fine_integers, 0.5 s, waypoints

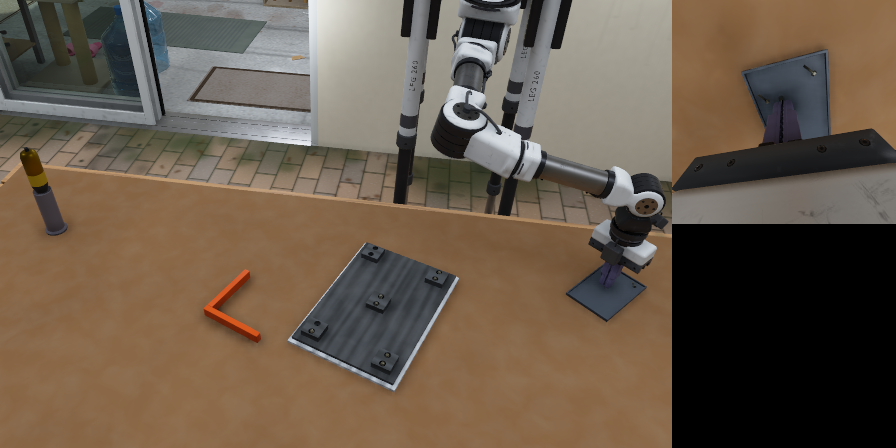R 645 306 775, 0 0 -100, 66 75 0, 2. Base. Camera 1622 -109 1671, -76 -13 -64, -17 98 1
64452,30625,77503,-11129,-29347,-20,162,0,0,0

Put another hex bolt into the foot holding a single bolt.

64849,30956,77615,-11122,-29325,-24,0,3,-12,-1
